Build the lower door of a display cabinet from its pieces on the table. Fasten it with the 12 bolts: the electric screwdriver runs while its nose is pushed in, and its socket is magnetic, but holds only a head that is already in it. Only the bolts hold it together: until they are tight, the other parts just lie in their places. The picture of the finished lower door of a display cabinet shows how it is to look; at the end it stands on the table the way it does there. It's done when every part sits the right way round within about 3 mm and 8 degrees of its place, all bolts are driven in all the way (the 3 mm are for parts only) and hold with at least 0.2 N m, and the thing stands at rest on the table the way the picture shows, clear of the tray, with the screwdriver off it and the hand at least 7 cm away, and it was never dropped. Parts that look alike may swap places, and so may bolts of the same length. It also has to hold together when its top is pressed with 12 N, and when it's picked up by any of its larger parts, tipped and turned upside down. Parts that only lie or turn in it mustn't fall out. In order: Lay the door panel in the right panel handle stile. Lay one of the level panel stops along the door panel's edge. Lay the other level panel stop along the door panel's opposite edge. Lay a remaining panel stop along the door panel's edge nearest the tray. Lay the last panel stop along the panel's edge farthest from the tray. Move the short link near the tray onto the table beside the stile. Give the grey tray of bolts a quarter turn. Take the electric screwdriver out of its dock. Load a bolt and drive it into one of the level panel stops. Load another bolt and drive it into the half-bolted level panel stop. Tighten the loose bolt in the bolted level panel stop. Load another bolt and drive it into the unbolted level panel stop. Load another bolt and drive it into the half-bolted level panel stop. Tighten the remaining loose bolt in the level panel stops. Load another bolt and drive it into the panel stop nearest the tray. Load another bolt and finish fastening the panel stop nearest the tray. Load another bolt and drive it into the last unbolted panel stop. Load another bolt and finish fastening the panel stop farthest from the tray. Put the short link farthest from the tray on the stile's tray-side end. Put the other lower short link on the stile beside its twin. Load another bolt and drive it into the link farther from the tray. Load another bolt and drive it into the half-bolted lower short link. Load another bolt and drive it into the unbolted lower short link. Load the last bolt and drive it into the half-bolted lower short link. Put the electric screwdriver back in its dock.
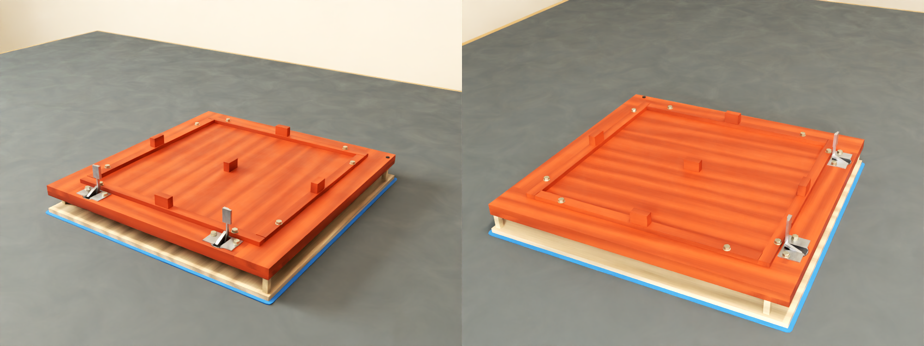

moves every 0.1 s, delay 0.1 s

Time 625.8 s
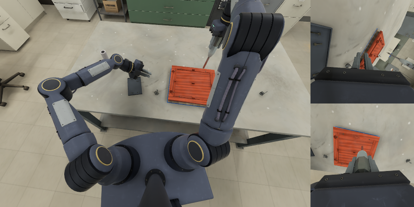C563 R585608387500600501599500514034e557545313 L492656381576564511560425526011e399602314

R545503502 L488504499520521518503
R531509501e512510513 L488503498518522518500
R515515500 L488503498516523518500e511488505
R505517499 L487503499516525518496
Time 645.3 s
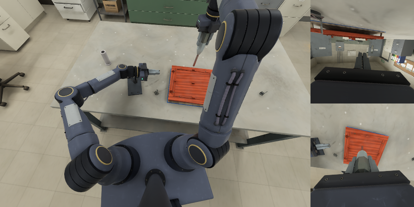C563 R556601385501600501599499514034e546539306 L508649382597518513486501599001e401621315

R449497496
R449497496
R450497496
R450497497
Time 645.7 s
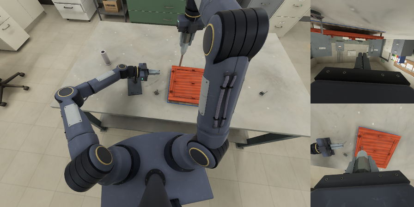C563 R534601384501600501599499514034e537539305 L508649382597518513486501599001e401621315

R450497497e476506502
R452497496
R455496496
R465496497
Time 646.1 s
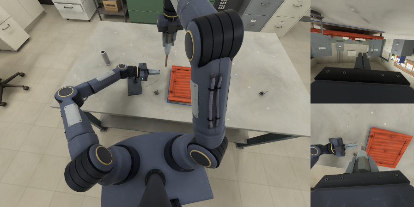C563 R513600383501600501599499514034e528541305 L508649382597518513486501599001e401621315

R477498497
R488498498
hold
hold
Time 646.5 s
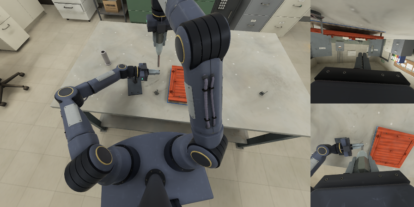C563 R506600382501600501599499514034e525542305 L508649382597518513486501599001e401621315

hold
hold
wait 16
R502502498
R505509498
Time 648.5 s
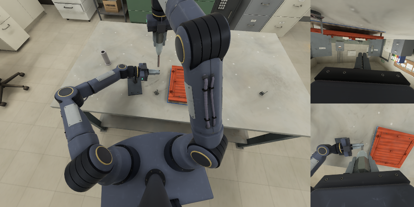C563 R507600382500600501599499514034e525542305 L508649382597518513486501599001e401621315

R507514497
R506514497
R503511497
R500506498
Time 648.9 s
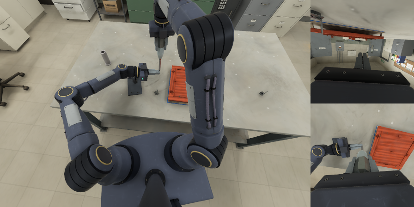C563 R509607381500600501599500514034e526542305 L508649382597518513486501599001e401621315

R500502498
R501500499
R501500500
R500500500
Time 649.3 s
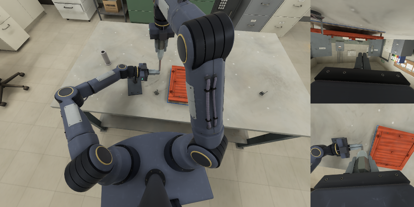C563 R508608382500600501599500514034e526542305 L508650382597519513486501599001e401621315

R499500500 L500498499
R500501499
R500503498
R501505498
